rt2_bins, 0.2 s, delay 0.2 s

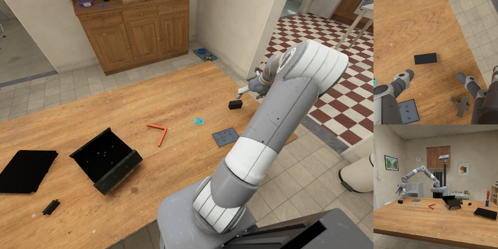R 497 -527 141, 33 -8 -94, -39 -92 -6, 101, tips 0 -63 176, 30 124 157, 0 61 178, -30 125 157. Base. Camera 8 124 782, 56 -26 -79, -42 -91 0

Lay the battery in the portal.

0 137 132 114 124 127 137 85 128 128 128 128 128 128 128 128 128 128 128 128 128 128 128
